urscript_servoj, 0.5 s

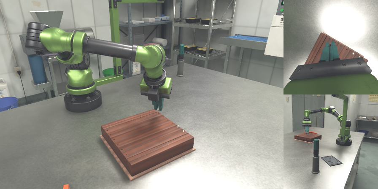R joints 44 64 82 100 -66 86 78, 380 127 100, -24 35 -91, 84 54 -1, 6. Camera 846 -312 432, -72 56 -41, 62 78 -2
servoj([0.7639, 1.1247, 1.4362, 1.7431, -1.1475, 1.4997, 1.3650])
rq_move(239)

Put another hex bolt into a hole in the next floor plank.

servoj([0.3403, 0.8584, 1.1449, 1.6305, -1.4215, 1.5937, 2.0265])
rq_move(255)
